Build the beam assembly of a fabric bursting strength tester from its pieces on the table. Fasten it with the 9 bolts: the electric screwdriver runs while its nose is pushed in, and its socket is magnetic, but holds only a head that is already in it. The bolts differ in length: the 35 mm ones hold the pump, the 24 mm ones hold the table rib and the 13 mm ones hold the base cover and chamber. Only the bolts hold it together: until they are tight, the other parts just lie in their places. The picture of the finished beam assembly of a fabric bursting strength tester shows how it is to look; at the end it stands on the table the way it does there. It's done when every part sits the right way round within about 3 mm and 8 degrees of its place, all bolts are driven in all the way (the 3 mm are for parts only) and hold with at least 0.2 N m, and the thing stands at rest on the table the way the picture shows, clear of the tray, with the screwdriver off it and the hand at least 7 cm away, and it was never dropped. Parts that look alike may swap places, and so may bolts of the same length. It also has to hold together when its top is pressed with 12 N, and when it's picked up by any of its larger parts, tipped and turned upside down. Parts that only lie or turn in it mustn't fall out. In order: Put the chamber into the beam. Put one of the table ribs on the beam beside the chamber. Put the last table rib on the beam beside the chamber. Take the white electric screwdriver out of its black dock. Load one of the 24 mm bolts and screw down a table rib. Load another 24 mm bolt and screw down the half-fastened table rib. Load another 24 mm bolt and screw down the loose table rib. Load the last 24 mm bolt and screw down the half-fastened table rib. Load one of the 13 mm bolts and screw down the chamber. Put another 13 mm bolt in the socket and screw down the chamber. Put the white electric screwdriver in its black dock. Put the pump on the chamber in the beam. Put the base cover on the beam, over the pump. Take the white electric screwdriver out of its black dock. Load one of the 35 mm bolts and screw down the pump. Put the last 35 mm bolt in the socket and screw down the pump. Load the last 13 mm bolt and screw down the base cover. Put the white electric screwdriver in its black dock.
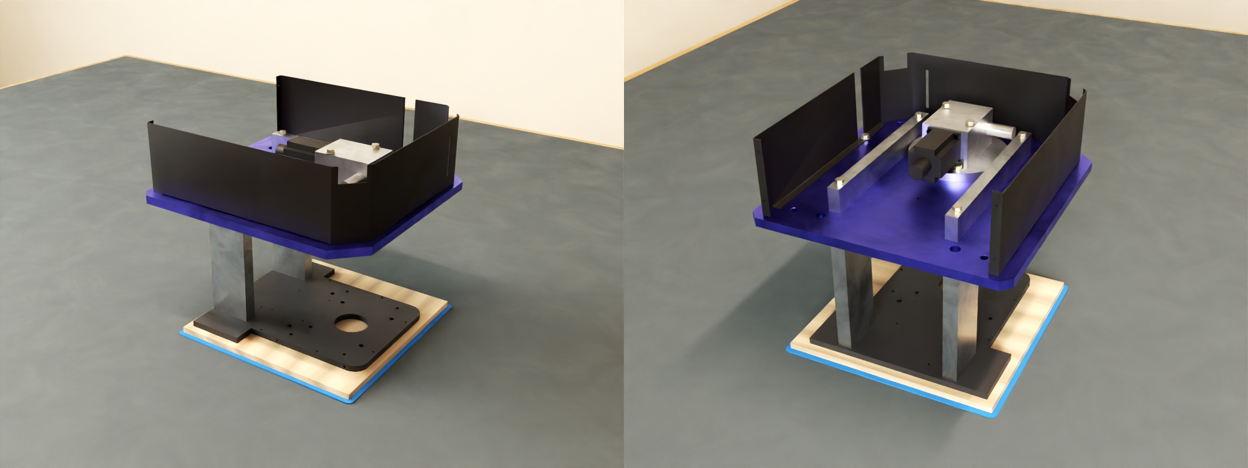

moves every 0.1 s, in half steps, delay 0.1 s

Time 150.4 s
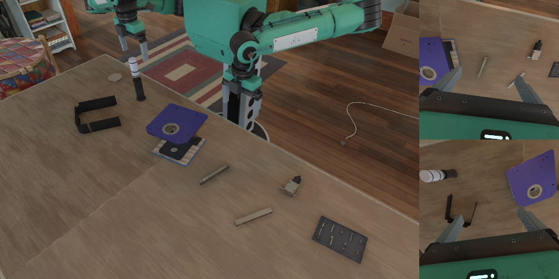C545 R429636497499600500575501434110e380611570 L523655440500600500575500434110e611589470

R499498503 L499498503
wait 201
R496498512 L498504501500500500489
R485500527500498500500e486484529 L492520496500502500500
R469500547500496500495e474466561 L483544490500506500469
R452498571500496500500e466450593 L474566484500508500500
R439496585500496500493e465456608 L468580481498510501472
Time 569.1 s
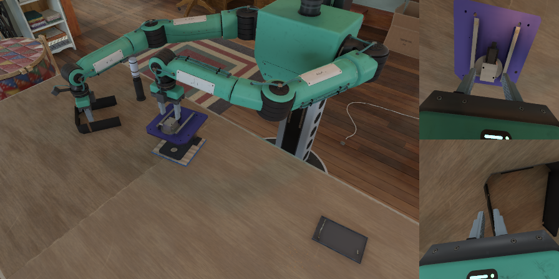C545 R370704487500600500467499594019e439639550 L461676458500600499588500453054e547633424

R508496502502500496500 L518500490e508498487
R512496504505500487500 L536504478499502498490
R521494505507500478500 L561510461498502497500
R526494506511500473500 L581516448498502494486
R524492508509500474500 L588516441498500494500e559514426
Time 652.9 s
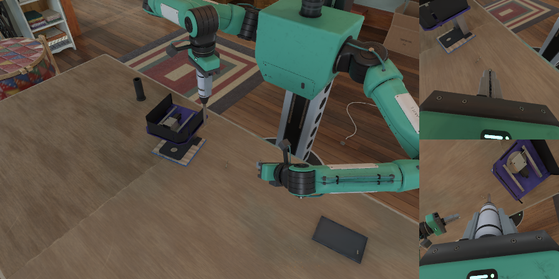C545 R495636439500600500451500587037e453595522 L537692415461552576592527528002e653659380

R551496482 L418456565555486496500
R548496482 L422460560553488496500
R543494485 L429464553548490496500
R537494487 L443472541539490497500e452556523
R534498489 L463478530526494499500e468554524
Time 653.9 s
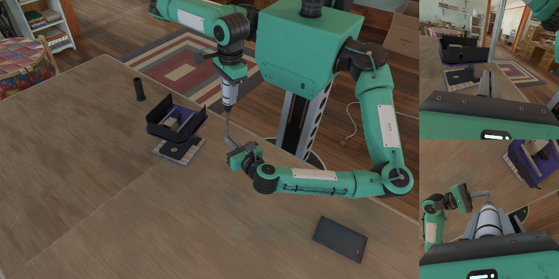C545 R512638432500600500451500587037e461593509 L512680433451506587587500549002e632680386

hold
hold
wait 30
R502498503
R505500504
R506500505
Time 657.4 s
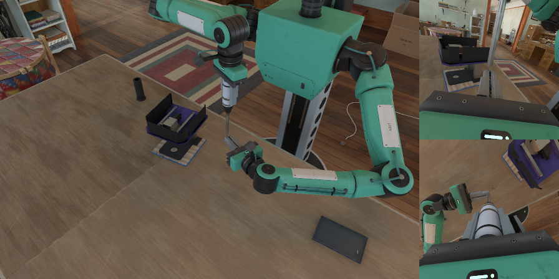C545 R513639432500600500451500587037e460594509 L512680433451506587587500549002e632680386

hold
R502498503
R502498503
R502502503
R502504503
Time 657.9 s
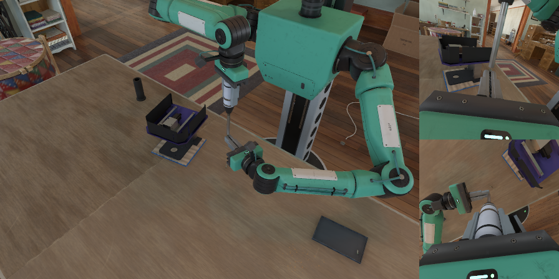C545 R513640432500600500451500587037e460594509 L512680433451506587587500549002e632680386

R501504504
R499504503
R499504503
R501506502 L501496502
R502508503
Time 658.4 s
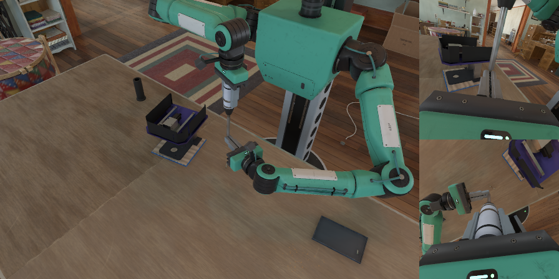C545 R513642433500600500451500587037e460595509 L512680433451507587587500549002e632680386

R499510503
R499508503
hold
L499494503
hold
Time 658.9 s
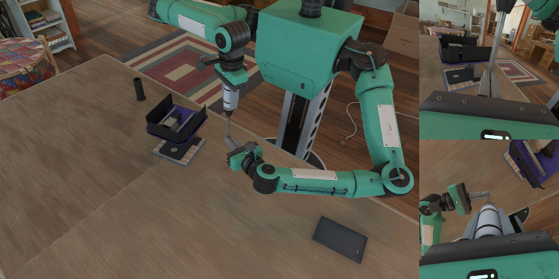C545 R513643432500600499451500587037e460596509 L512680433451507587587500549001e632680386

R501500504
R501496504
R501494504
R501494502
hold
hold
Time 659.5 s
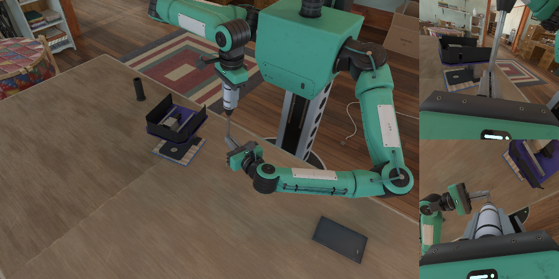C545 R513642433500600499451500587037e460595509 L512680433451506587587500549002e632680386

hold
hold
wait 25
L499498503500500500514
L499498503500500500510
hold
